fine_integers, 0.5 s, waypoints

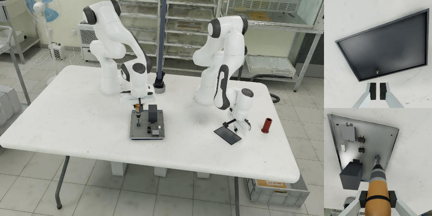R 472 -63 185, -16 -7 -98, 34 -94 1, 35. L 426 542 42, 0 0 -100, -90 -45 0, 6. Camera 1648 196 1075, -80 -8 -60, -13 99 4
47168,-6299,18519,30450,5265,-2669,3471,42649,54206,4213,26677,-16528,-18,600

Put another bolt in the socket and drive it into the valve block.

47080,-6330,18164,30459,5253,-2640,9,42652,54207,4213,26663,-16546,-37,800
